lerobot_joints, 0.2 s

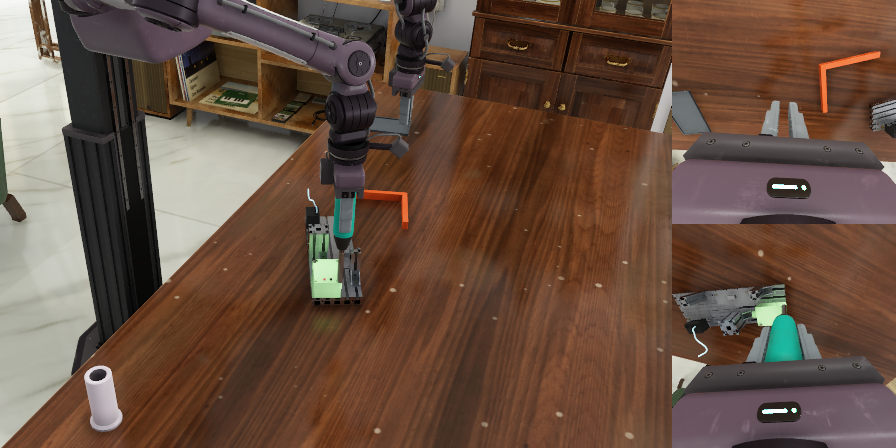R joints 103 30 -125 78 -64 16 -68, 564 -220 199, 0 -1 -100, 45 -89 1, 36. L joints 91 49 -109 84 -71 2 -54, 525 302 172, 1 0 -100, 0 -100 0, 12. Torso joints 807. Base. Camera 908 -1225 873, -28 79 -54, 93 36 4
{"right_j1.pos": 102.9, "right_j2.pos": 30.1, "right_j3.pos": -125.2, "right_j4.pos": 78.5, "right_j5.pos": -63.8, "right_j6.pos": 16.2, "right_j7.pos": -68.1, "right_grip.pos": 33, "left_j1.pos": 91.3, "left_j2.pos": 48.6, "left_j3.pos": -109.3, "left_j4.pos": 84.0, "left_j5.pos": -71.5, "left_j6.pos": 2.4, "left_j7.pos": -54.5, "left_grip.pos": 11, "t1.pos": 806.9, "forward.pos": 0.0, "left.pos": 0.0, "turn_left.pos": 0.0}

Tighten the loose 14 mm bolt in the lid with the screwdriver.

{"right_j1.pos": 102.5, "right_j2.pos": 30.3, "right_j3.pos": -125.2, "right_j4.pos": 78.5, "right_j5.pos": -63.3, "right_j6.pos": 15.9, "right_j7.pos": -67.7, "right_grip.pos": 24, "left_j1.pos": 91.3, "left_j2.pos": 48.5, "left_j3.pos": -109.3, "left_j4.pos": 83.9, "left_j5.pos": -71.5, "left_j6.pos": 2.5, "left_j7.pos": -54.5, "left_grip.pos": 11, "t1.pos": 806.6, "forward.pos": 0.0, "left.pos": -0.1, "turn_left.pos": 0.0}
